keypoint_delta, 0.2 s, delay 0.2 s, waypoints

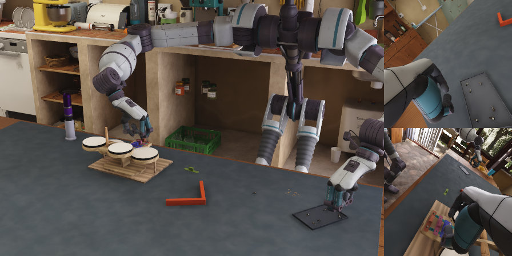R -215 685 1633, 0 100 0, 88 0 -48, 12, tips 24 35 133, 26 81 135, 9 54 92. L 444 716 1159, 0 100 0, 78 0 63, 0, tips 24 -44 134, 27 -72 136, 9 -54 93. Base. Camera 1547, 0 37 93, 100 0 0

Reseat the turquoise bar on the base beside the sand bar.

R505520515507500498499499502t501500501i500500500m500500500 L500500501501500498501500498t500500500m500500499 B501500500
